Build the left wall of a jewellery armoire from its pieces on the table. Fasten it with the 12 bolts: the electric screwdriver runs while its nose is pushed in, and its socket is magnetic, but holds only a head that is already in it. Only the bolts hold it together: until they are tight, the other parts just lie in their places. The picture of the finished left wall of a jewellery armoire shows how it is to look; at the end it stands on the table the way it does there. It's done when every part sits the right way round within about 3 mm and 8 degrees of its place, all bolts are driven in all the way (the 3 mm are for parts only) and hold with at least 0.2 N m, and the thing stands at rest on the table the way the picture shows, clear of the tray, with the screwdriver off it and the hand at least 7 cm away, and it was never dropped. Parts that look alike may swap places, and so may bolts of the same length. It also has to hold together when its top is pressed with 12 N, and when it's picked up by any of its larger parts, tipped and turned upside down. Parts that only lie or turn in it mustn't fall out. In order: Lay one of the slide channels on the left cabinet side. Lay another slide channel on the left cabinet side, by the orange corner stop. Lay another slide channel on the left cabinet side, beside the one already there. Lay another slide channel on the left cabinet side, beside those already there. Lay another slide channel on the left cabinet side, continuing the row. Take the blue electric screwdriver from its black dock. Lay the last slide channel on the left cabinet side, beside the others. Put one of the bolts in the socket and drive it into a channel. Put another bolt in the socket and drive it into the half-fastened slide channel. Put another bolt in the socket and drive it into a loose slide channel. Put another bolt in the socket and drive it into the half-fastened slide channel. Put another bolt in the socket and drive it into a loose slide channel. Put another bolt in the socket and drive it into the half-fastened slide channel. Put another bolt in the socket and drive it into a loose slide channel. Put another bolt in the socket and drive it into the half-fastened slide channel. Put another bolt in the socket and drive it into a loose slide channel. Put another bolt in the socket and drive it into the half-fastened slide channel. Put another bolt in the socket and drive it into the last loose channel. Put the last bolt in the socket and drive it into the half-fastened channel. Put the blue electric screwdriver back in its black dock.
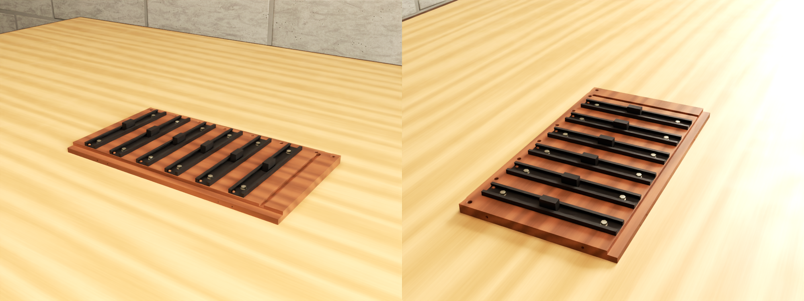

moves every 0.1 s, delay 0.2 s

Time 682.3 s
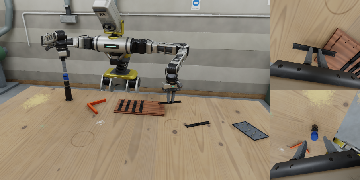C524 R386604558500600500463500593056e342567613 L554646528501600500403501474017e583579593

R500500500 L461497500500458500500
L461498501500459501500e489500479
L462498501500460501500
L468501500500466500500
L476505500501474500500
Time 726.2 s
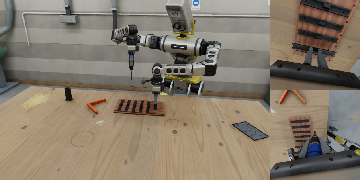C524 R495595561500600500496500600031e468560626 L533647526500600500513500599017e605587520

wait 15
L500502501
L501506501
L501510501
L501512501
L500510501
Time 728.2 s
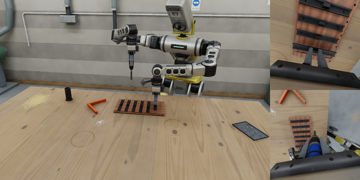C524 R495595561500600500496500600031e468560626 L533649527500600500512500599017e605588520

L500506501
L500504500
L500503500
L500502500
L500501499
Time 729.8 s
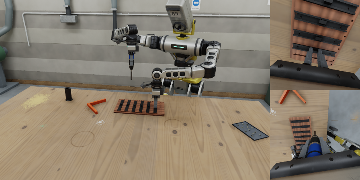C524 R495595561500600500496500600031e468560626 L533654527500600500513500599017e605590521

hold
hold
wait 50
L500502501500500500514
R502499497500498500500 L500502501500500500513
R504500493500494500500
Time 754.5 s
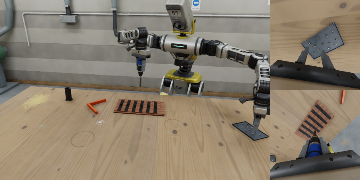C524 R509596534501600500430500572031e481558599 L653647460502600497553502585034e679580528

L501510495499532498500
L501509497499521499492
L500507499500512500500
L499504499500505500492
hold
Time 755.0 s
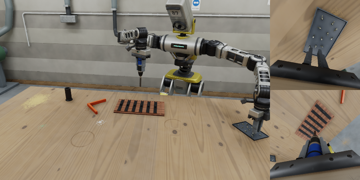C524 R509596534501600500430500572031e481558599 L654652457503600495591500542018e676582527

L501499500
hold
hold
hold
L500500500500500500503
hold
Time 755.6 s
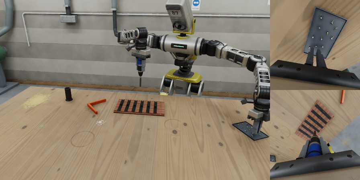C524 R509596534501600500430500572031e481558599 L654653457503600495592500540010e676583526

L500500500500500500495
hold
hold
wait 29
L501502501500498500500
L501504501500497500500
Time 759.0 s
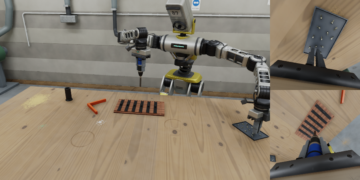C524 R509596534501600500430500572031e481558599 L654653457503600495592500540007e676583526

L502506500500496500500
L502507500500496500500
L501507500
L500506500
L500504500
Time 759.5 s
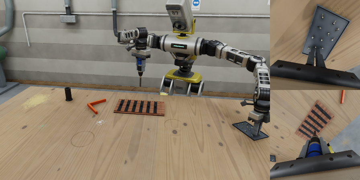C524 R509596534501600500430500572031e481558599 L655655457503600495589500545007e676583526

hold
hold
L501501500500500500497
hold
L501501500500500500497
hold
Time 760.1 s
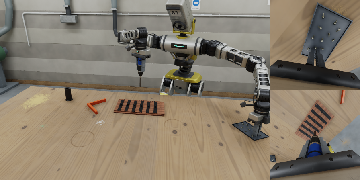C524 R509596534501600500430500572031e481558599 L655657457503600495589500545002e675584526

hold
hold
hold
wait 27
R504500499 L500499500
R512501496 L500496501
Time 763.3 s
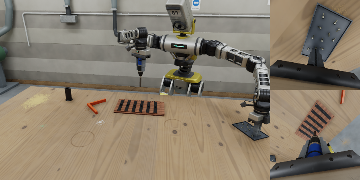C524 R509596534501600500430500572031e481558599 L655657457503600495589500545002e675584526

R522504492 L495491503501500501500
R533507489 L487487507503499502500
R533509490 L476486512506498504500
R523509493 L464489520509498506500e495495496
R510507497 L455492525510498507500
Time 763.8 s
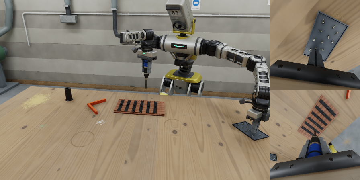C524 R520599531501600500430500572031e485559594 L651653459501600498589500546002e676583526

R503503499 L452495528511498508500
R501500500 L451496529512497508500
L451496528512497508500
L450495528512497508500
L450495528512497509500
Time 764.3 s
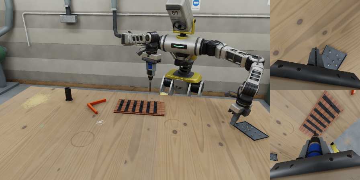C524 R524602530501600500430500572031e488560591 L627649473487598517586503551002e672583524

L450495528512497509500
L451495528512497509500e485504493
L451494527512498508500
L452493527511498508500
L451494527512497509500
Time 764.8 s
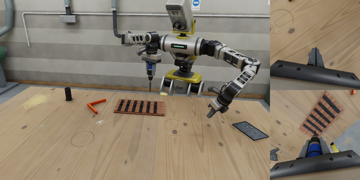C524 R524602530501600500430500572031e488560591 L600647487471589536583504556002e665586521

L451494527512497509500
L451494527512497508500
L451494527511497508500
L451494527511497508500
L451494527511497509500
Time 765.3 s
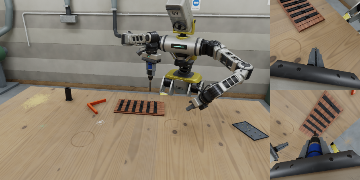C524 R524601530501600500430500572031e488560591 L574643501457574552579504561002e655591518

L451494526512497509500e475512499
L452493527512497508500
L452491527511497508500
L452492527511497509500
L453493525511497508500
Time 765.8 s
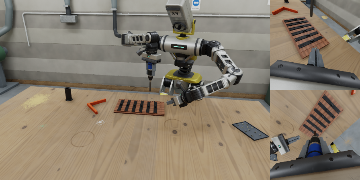C524 R524602530501600500430500572031e488560591 L548640515444554563575502566002e641598517

L456495523510497507500
L464495519508497506500
L476496513506498505500
L486498507504499503500
hold
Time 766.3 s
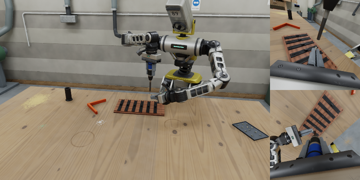C524 R524601530501600500430500572031e488560591 L525637527435535568572500569002e626606520

hold
hold
hold
hold
hold
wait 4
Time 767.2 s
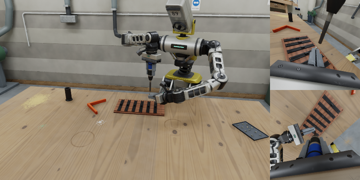C524 R524601530501600500430500572031e488560591 L523636528434532568572500570002e623607521

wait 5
R500500500
R500501499
R499503499
R498506498
R497507498
R497507499
R498506499 L500499500
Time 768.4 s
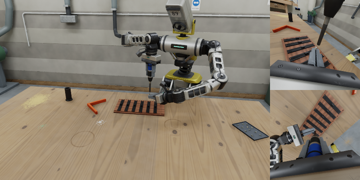C524 R523604529501600500430500572031e488561591 L523636528434532568572500570002e624607521

R500505500
R500504500
R500503500
R499504500
R500505500
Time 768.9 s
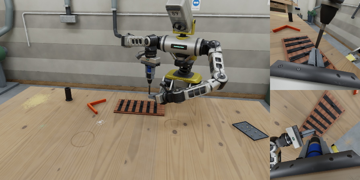C524 R523606529501600500430501572031e488563591 L523637528434532568572500570002e623607521

R500506500
R500506501
R500506501
L499496500502500503500
R500505500 L499496501505500506500
